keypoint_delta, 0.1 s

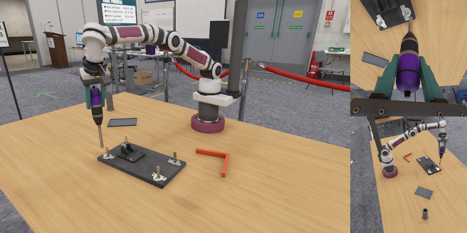R -275 243 713, -23 91 34, -84 -1 -55, 36. Camera 1232, 0 38 93, 100 0 0

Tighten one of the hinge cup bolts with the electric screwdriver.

R495499522494500494510500505
